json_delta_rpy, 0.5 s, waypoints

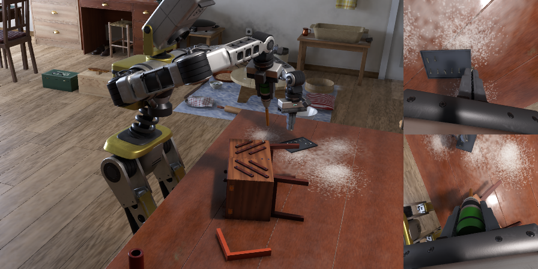R 405 114 338, -1 35 -94, 100 2 0, 37. L 413 395 112, 0 0 -100, -69 -72 0, 2. Base. Camera 987 -1351 885, -45 79 -41, 86 50 2

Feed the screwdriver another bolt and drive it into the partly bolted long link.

{"right": {"position": {"x": -5.5, "y": 7.2, "z": -5.9}, "rotation": {"roll": 15.0, "pitch": 0.3, "yaw": -1.5}, "grip": 0.00}, "left": {"position": {"x": -16.1, "y": -70.5, "z": 63.3}, "rotation": {"roll": -7.3, "pitch": -5.8, "yaw": -21.0}, "grip": 0.00}}
